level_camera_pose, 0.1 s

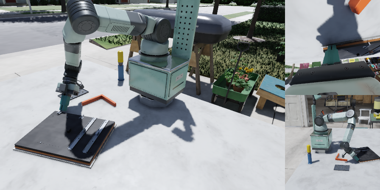R -373 495 741, -14 79 -60, 97 -1 -24, 2. Camera 527, 1 48 88, 100 -3 0
R407624435486579440597499476002

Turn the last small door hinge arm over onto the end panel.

R406624436486579440597500477000
